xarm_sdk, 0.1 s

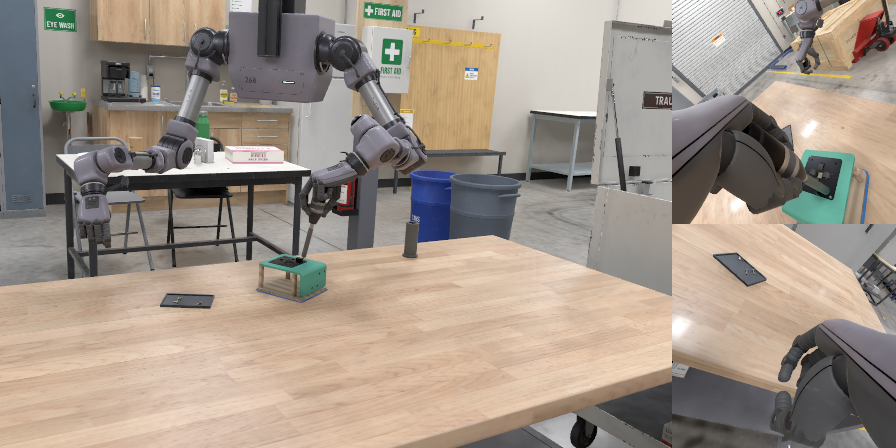R 542 -262 63, -7 7 -100, 84 55 -2, 2, tips 15 34 109, 22 59 110, 5 43 74, -11 40 66, -27 38 59. L 446 279 205, 6 -21 -98, -47 86 -22, 25, tips 15 -28 124, 22 -68 125, 5 -68 125, -12 -43 56, -28 -40 51. Base. Camera 2007 773 560, -94 -27 -23, -28 96 6
right.set_servo_cartesian([542.3, -261.8, 62.8, -178.8, -5.5, 123.0])
right.set_gripper_position(17)
right.move_thumb(15.2, 34.1, 108.8)
right.move_index(21.9, 58.7, 109.7)
right.move_middle(5.0, 43.4, 74.3)
right.move_ring(-11.3, 40.3, 66.1)
right.move_little(-27.1, 37.8, 59.3)
left.set_servo_cartesian([446.2, 278.8, 205.2, -167.5, -2.8, -152.0])
left.set_gripper_position(222)
left.move_thumb(15.0, -27.7, 123.8)
left.move_index(22.4, -68.0, 125.1)
left.move_middle(5.0, -67.6, 125.2)
left.move_ring(-11.8, -42.8, 55.6)
left.move_little(-27.7, -39.8, 50.9)
base.move(0.0, 0.0, 0.0)

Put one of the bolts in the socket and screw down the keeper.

right.set_servo_cartesian([542.5, -261.6, 63.1, -178.8, -5.5, 123.0])
right.set_gripper_position(19)
right.move_thumb(15.3, 33.9, 108.9)
right.move_index(21.7, 59.4, 110.0)
right.move_middle(5.0, 43.5, 74.4)
right.move_ring(-11.4, 40.3, 66.2)
right.move_little(-27.1, 37.8, 59.4)
left.set_servo_cartesian([445.0, 281.0, 205.2, -167.5, -2.8, -152.1])
left.set_gripper_position(89)
left.move_thumb(19.3, -57.8, 111.8)
left.move_index(21.4, -52.9, 121.0)
left.move_middle(5.0, -54.9, 120.2)
left.move_ring(-11.6, -42.2, 56.1)
left.move_little(-27.3, -39.1, 51.4)
base.move(0.0, 0.1, 0.0)
